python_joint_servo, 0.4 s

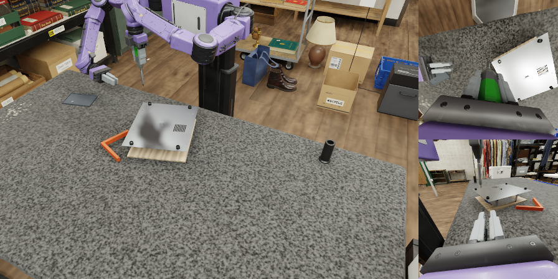R joints 87 65 46 88 35 -84 59, 427 -231 119, -4 99 -13, 99 6 14, 12. L joints 86 9 104 99 -45 -130 126, 394 -62 273, -1 -1 -100, 18 98 -1, 33. Torso joints 761. Base. Camera 1252 940 919, -62 -45 -65, -60 80 1
right.servo_j([1.526, 1.129, 0.797, 1.528, 0.619, -1.462, 1.028])
right.gripper.move(0.012)
left.servo_j([1.504, 0.162, 1.811, 1.727, -0.781, -2.261, 2.196])
left.gripper.move(0.033)
torso.move(0.761)
base.move(0.000, 0.000, 0.000)

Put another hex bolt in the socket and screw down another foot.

right.servo_j([1.566, 1.104, 0.842, 1.441, 0.460, -1.532, 0.666])
left.servo_j([1.470, 0.526, 1.840, 2.104, -0.702, -2.268, 2.220])
left.gripper.move(0.023)
torso.move(0.763)
